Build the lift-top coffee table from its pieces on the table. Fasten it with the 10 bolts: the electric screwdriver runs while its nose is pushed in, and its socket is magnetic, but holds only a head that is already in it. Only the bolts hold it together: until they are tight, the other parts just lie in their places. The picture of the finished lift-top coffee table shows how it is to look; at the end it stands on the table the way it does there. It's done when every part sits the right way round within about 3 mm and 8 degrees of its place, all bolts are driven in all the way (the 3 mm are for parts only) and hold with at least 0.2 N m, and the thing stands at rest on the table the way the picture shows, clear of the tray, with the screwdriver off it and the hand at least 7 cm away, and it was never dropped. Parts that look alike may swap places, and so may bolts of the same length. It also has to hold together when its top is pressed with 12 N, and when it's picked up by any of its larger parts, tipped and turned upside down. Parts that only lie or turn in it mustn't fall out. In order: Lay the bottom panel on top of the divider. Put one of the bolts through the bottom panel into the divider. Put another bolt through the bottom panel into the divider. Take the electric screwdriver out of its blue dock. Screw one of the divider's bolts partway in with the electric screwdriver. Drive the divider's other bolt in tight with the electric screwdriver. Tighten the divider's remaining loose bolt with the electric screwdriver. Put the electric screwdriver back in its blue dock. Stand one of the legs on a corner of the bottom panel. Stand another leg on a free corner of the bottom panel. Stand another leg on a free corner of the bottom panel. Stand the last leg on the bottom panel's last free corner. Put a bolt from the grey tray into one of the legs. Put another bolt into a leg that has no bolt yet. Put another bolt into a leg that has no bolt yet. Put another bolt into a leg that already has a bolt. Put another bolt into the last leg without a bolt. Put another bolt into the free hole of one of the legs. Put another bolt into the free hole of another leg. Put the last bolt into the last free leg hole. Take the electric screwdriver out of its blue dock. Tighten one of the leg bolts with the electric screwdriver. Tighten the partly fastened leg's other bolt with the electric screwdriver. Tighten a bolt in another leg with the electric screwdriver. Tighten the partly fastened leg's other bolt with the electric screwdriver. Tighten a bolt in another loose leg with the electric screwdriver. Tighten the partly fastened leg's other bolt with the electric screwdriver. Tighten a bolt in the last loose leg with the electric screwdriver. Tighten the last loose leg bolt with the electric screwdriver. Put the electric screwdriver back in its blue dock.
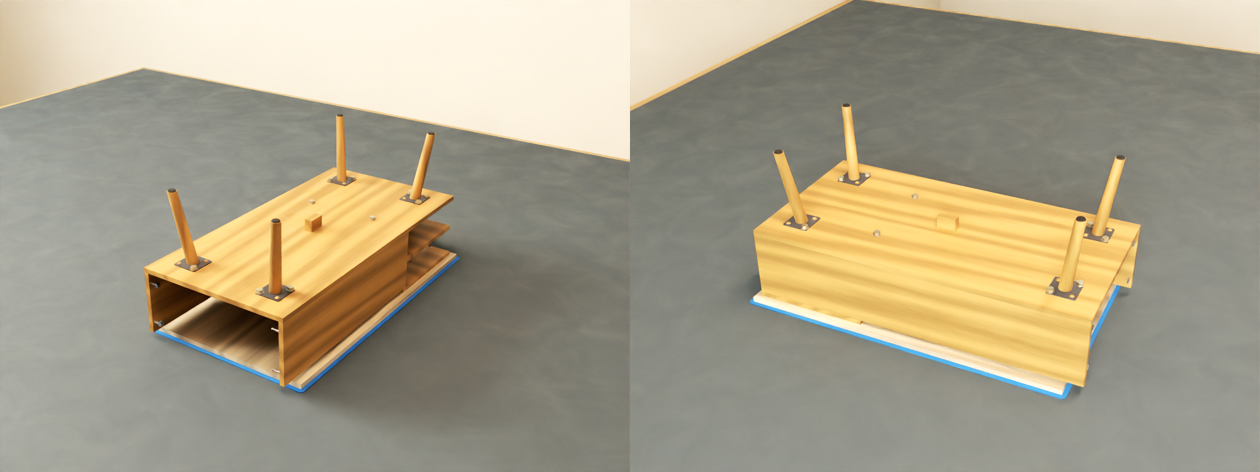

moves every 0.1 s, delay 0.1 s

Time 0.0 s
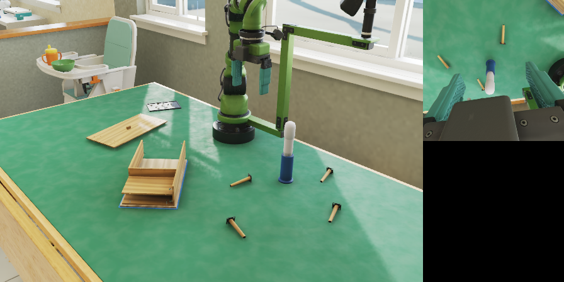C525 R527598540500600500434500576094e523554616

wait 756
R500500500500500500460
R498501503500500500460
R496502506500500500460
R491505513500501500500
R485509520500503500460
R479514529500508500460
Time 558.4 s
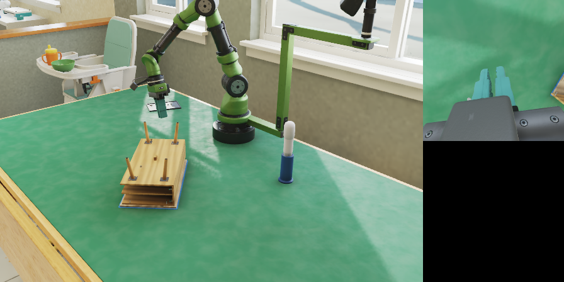C525 R454663654519596481536475410011e495554642

R506504553503522490500
R505504552504522489500
R501503552504522489500
R497502552505521489500
R494502552505521489500
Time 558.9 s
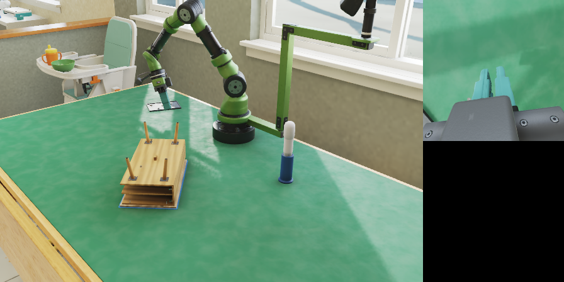C525 R455665682530593476492478403011e478563650

R492503551506521489500e470528525
R490504550506520489500
R488506549506519489500
R487508549506517490500e470545525
R487508547505515492500e472550523
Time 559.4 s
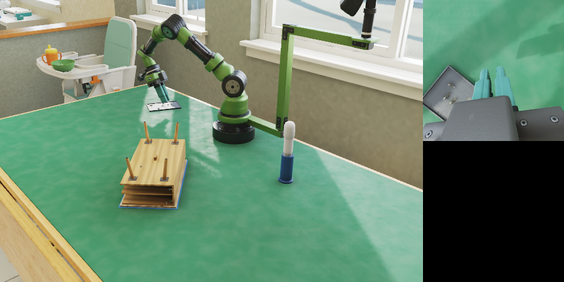C525 R449667709539588473454493412011e462582665

R488508542504509495500e479547522
R491508534503505498500e488538521
R495508521
R497508511500500500500e496515507
R498508504
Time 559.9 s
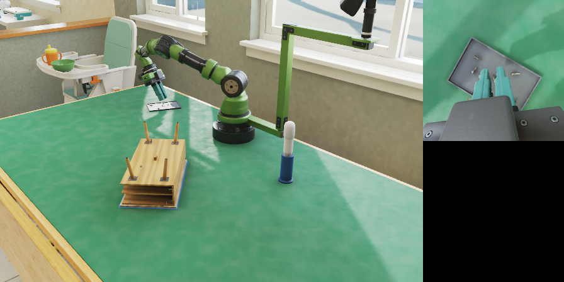C525 R445671724541587472445499417011e456600674

R500508501e496509497
hold
R500502499
hold
hold
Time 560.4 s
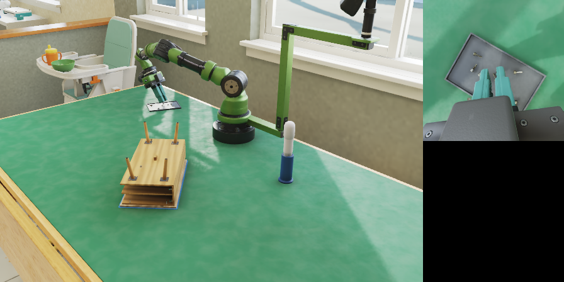C525 R446674725541587472445499416011e455602673

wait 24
R500502500500499500500
R500504500e497504496
R501506499500499500500
R501506500500498500500e496507495
R500505500
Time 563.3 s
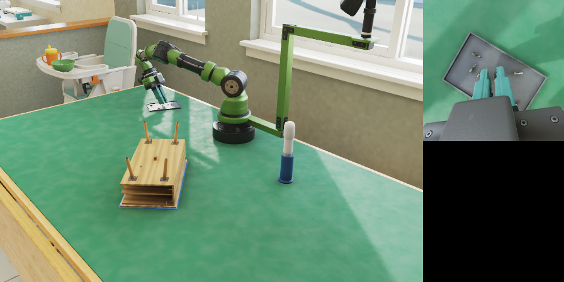C525 R446676724542587473447499415011e454605672

R500505500500498500500
R500504500
hold
R500501500
R501502500
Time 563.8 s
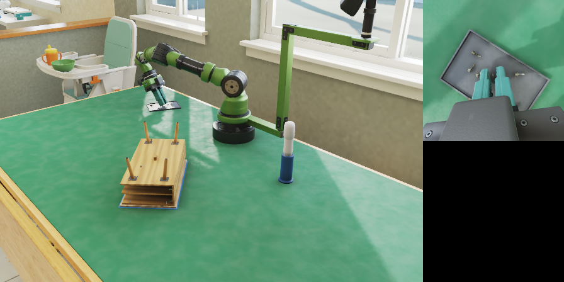C525 R446678724542587474449499414011e453606672

hold
R500501499
hold
hold
R500500500500500500489
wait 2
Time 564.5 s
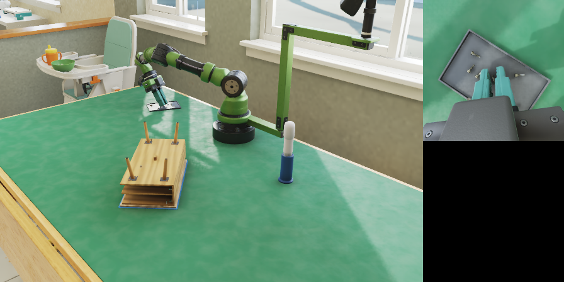C525 R446678724542587474448499414011e453606671

hold
hold
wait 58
R500498500
R500494500
R501488499
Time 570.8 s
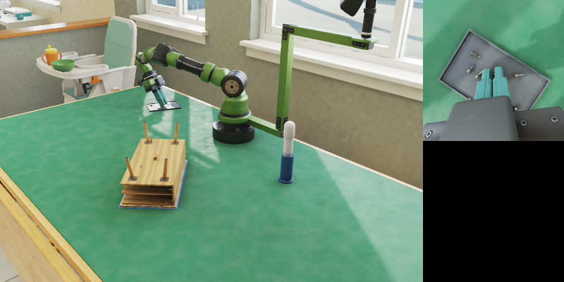C525 R446677724542587474448499414006e453605671

R501483496
R502475489499498501500
R504466481498494503500
R505459475497489506500
R506456471495484509500
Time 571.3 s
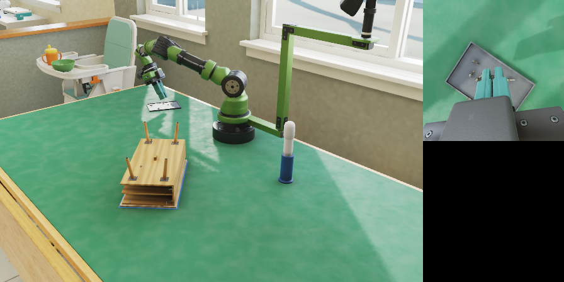C525 R447664718541588475454496411006e456591662

R506457469493479512500
R505460467492474514500
R503466462493470515500
R500472456494469516500
R496480452495468515500
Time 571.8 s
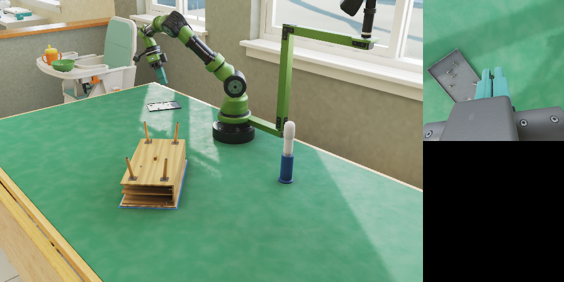C525 R449643700528594480500479402006e475565645

R491488448496467515500
R489495446497467514500
R489499446498468514500
R491501447499468513500
R493501447500468513500
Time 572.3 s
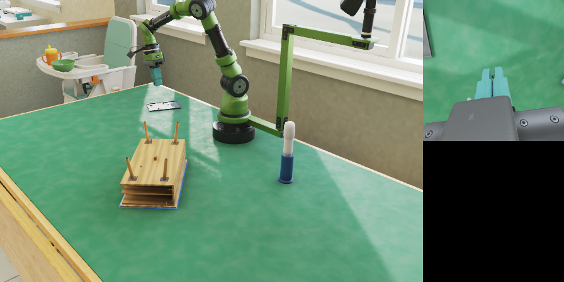C525 R445639672511599487561483422006e500552638

R495500446502468512500
R496500445503468512500
R498501446504468511500
R500500447505468511500
R502499448506469510500
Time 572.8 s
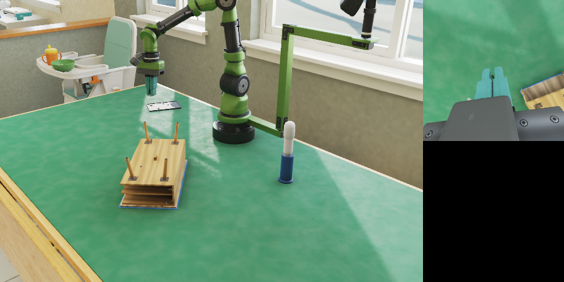C525 R443640643495600495596504471006e518549646

R505500448506469510500
R509501448507469509500
R512500448509470508500
R515499449510470508500
R518498451511470508500
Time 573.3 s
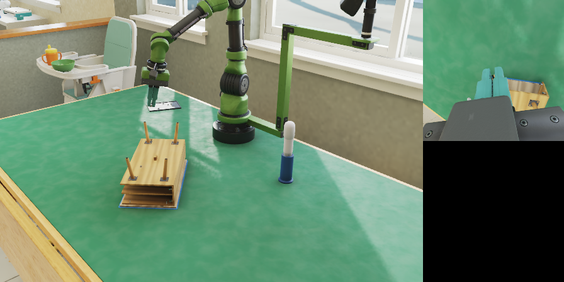C525 R447639615478598502593520530006e521549648

R522498452511471507500
R525499452512472506500
R525501453513472506500
R523504454514472506500
R520509455514474505500
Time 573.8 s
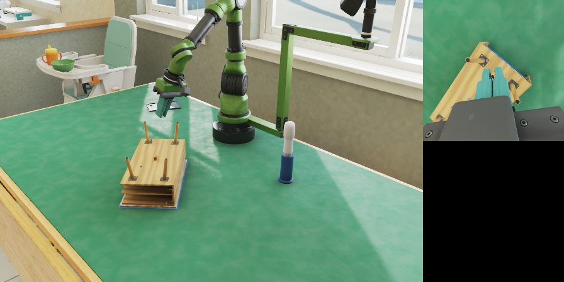C525 R459639589463592508561517577006e519549639

R519514454514477504500
R516519456512481503500
R513524459509486503500
R509525465505491502500
R506522472502495501500
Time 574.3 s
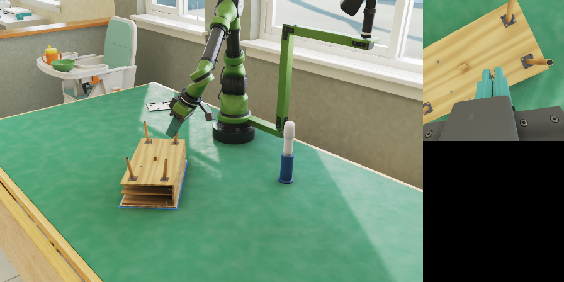C525 R468649566453587514529501596006e516555616

R503518482
R501515491500499500500
R501512497
R500509499
R499507500
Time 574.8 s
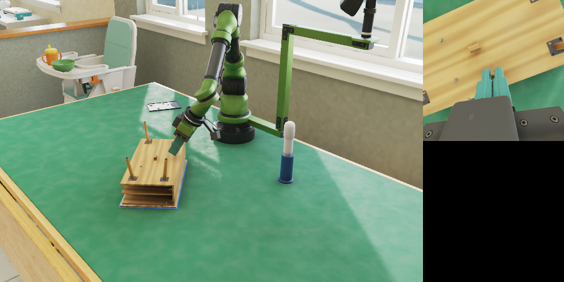C525 R470657559452587513526500597006e515558608

R499505501500501500514
R500503501500501500505
hold
hold
hold
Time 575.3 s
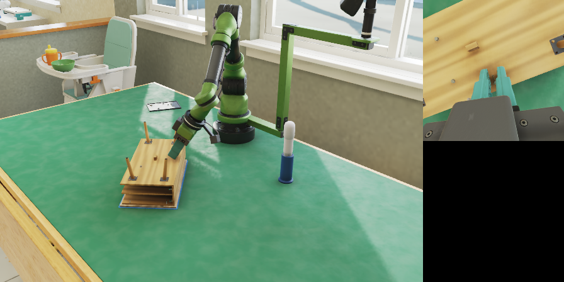C525 R469659559452587513526500596011e515559607

R500499500501499504500
R500497500502497509500
R501497500502496514500
R501498499502495517500
R501499499503495518500
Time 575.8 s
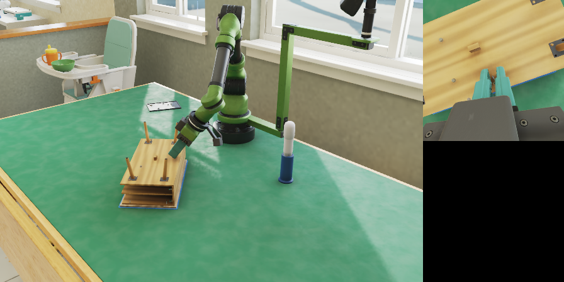C525 R470658559439578513522501598011e520560605

R501498499503496518500
R501498499503496519500e511510485
R501499499503495519500e504511484
R501499499503495518500e502512483
R501499500503495518500e502514482
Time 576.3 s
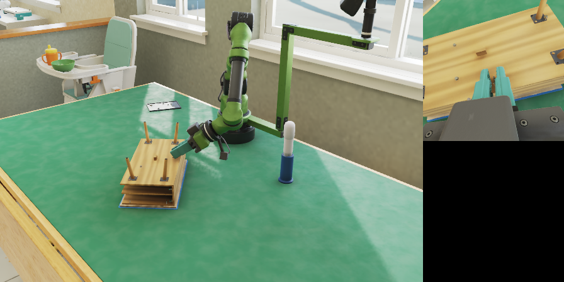C525 R470658559415552510513501599011e525565597

R501499499502495517500e503515482
R501500499502496516500e503516483
R502501500502497511500
R501502500501499505489
hold
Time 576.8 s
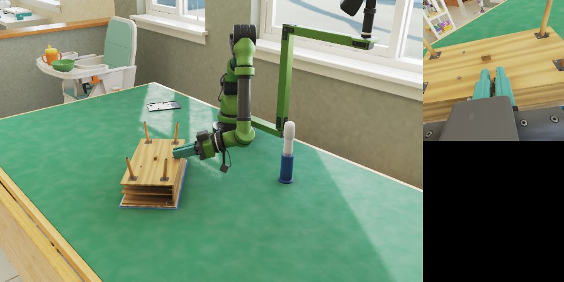C525 R471658559404528505506500600011e527572589

R500501500
hold
hold
hold
hold
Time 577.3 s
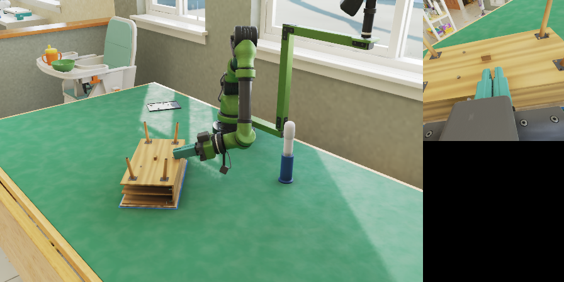C525 R471658559404528506506500600006e527572589

hold
hold
hold
hold
hold
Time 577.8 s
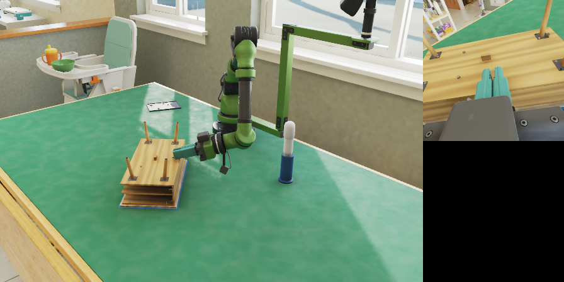C525 R471658559404528506506500600006e527572589

hold
hold
hold
hold
hold
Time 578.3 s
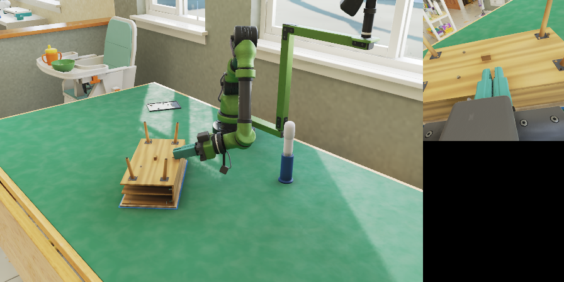C525 R471658559404528506506500600006e527572589

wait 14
R500499500
R500496500
R499491500499500499500
R497486501498500498500
R493482502495501493500
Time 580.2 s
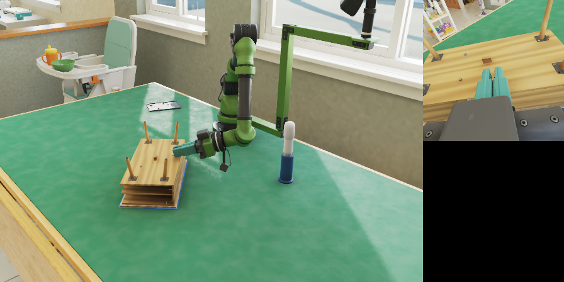C525 R470654559405529505506501600006e526569592

R488480503491503486500
R485480506488505482500
R485483510487506481500
R487488514487506480500
R488492519487507478500
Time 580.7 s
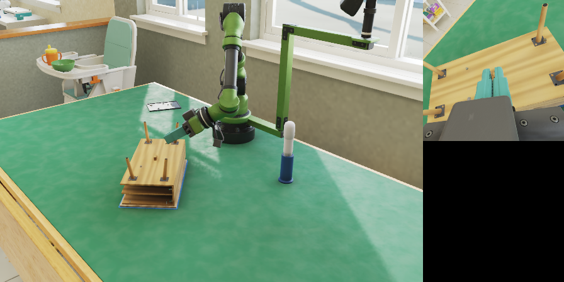C525 R463645563419558504517518597006e518555614

R490496522487509478500
R492499523488510478500
R495501524489510478500
R497502524490511478500
R498504524491512477500
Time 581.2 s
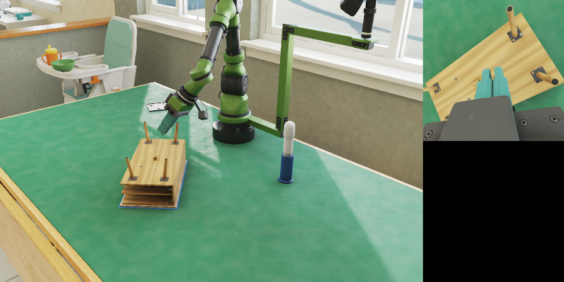C525 R460645575449586499543526586006e517550632

R500505523492512477500
R502507522493513477500
R503509522494513477500
R505511522495513477500
R507512522496513478500
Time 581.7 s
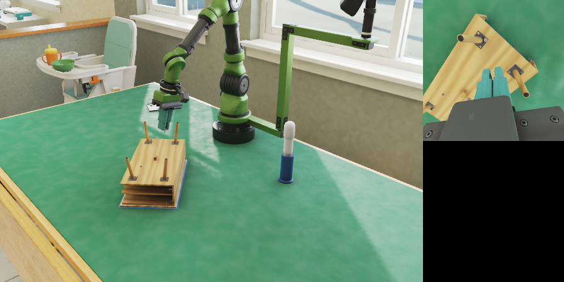C525 R460649587489599495571512569006e515550636

R508513518497510482500
R508513513499506489500
R507512505
R507511498500501499500
R506509495
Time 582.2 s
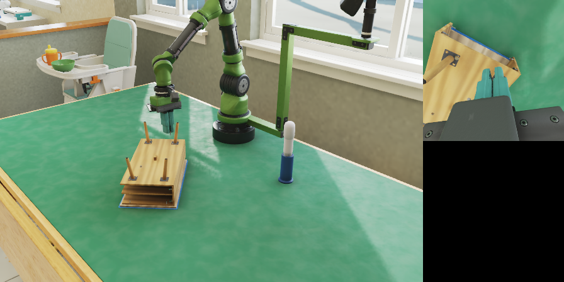C525 R464655592506600492579500561006e511551633

R503506496
R502503497
R501501499
hold
hold
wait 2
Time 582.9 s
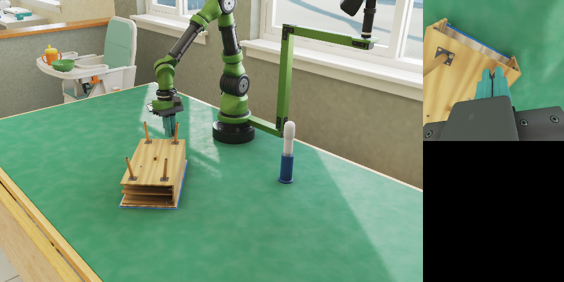C525 R465657591506600492579500561006e510551633

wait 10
R500501500
R501503500
R501504500
R501504499
R500504499
R500503500
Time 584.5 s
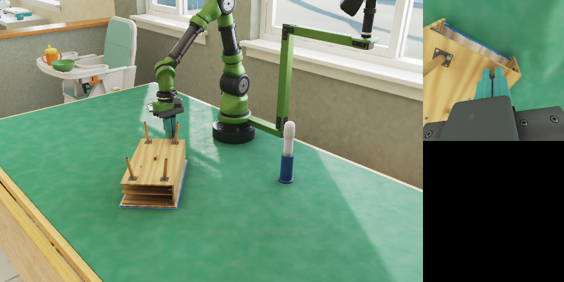C525 R465659591506600492579500561006e509551632

hold
R500501501
hold
R501501500
hold
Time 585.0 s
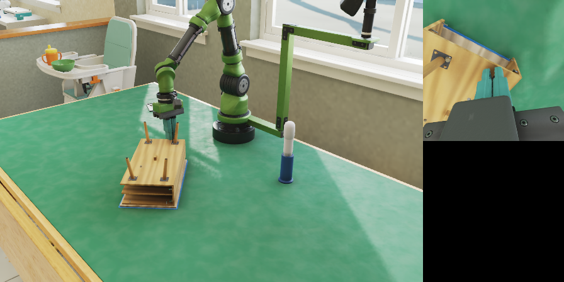C525 R466659591506600492579500561006e509551631

R501500501
R501501501
hold
R501502500
R500503500
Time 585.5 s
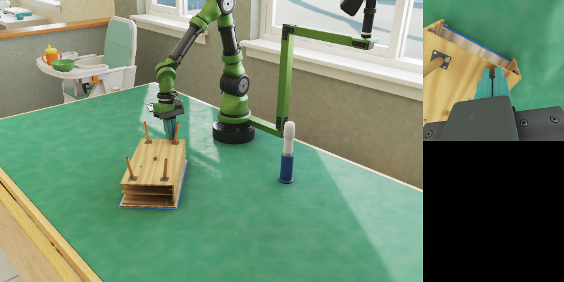C525 R466660591505600492579501561006e509551631

R500504500
R500503500
R500503500
hold
R501502500
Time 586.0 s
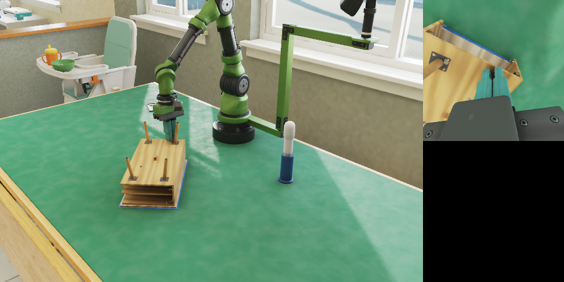C525 R465661591506600492579501561006e508551631

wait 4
R501503500500499499515
R501502500500499499505
R501500500501500500500
hold
hold
hold
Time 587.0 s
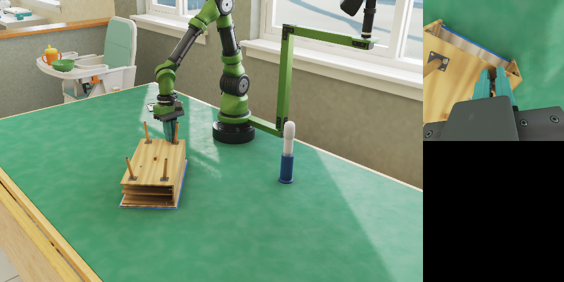C525 R466661591506600493579500562011e508552630

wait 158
R500500501
R499498502
R498495504
R495491507
R492488511500501500500
R486487522500505499500
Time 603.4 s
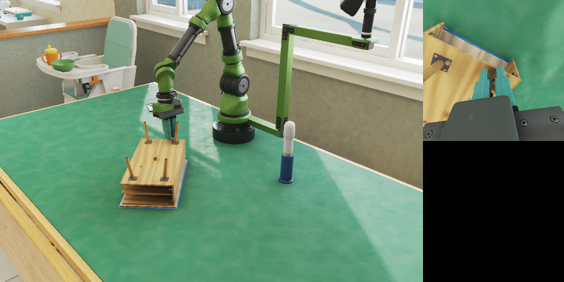C525 R464658594506600492579500561011e510551633

R481488533500510499500
R480490541499519499500
R481493547499529498500
R486496550500536497500
R490497550500540496500
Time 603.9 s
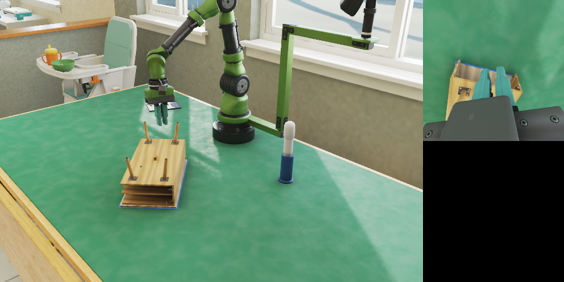C525 R455653614505599489595498531011e512550640

R494497549500541496500
R496497548500541495500
R499499547499541495500
R502500547499541494500
R505500546499541494500
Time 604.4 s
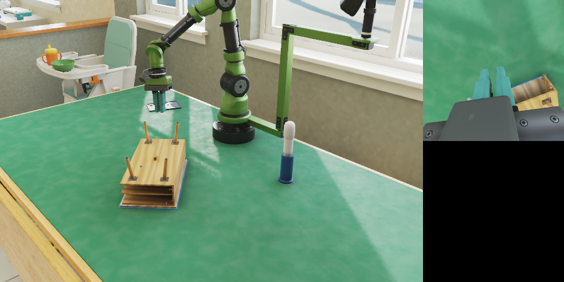C525 R453652640504599483589489456011e513549644

R506499546499540494500
R508500545499540493500
R509500544499540492500
R509500543499540492500
R508500543499540491500
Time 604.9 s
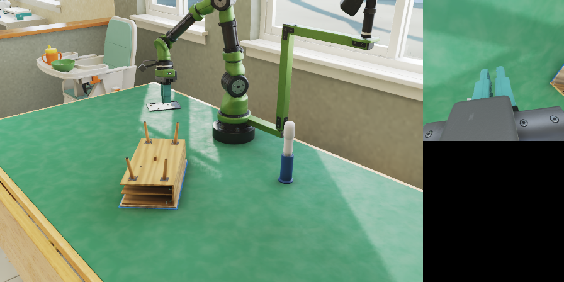C525 R456651664502598478533478408011e510550646

R506499544499540491500
R503498544498540491500
R498499544498540490500
R494500545498540490500
R490502545498540490500
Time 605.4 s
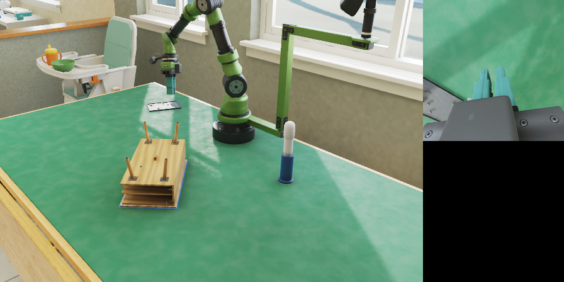C525 R458651688501596473457476413011e492555649

R488506545498539489500
R486511544498539488500
R484516542498539488500
R484523542498537489500e460545529
R484528541498534490500e459555528
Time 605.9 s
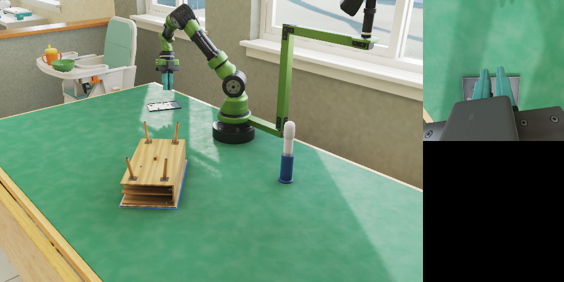C525 R451656712500595468406489467011e468574663

R485529538499526492500e464559526
R486528534499517495500e474557524
R490523525500509498500e484545518
R494518515e490531510
R497513507
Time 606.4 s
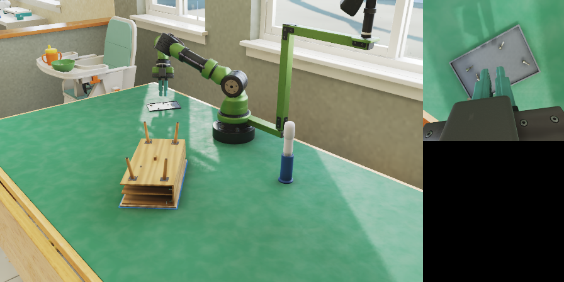C525 R444670729499594465400500502011e456601674

R499511502e495514500
R500507500
R500502500500500500500
hold
hold
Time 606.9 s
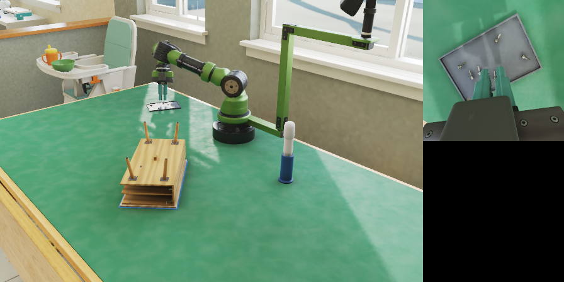C525 R444674730499594466400499502011e455604674

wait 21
R500501499
R500503499
R500505499
R500506500
R500506500
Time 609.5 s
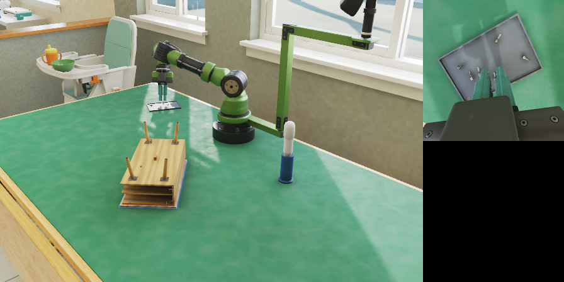C525 R444675730499594466400499502011e454605674

R500506500
R500505500
R500504500
hold
R501501499
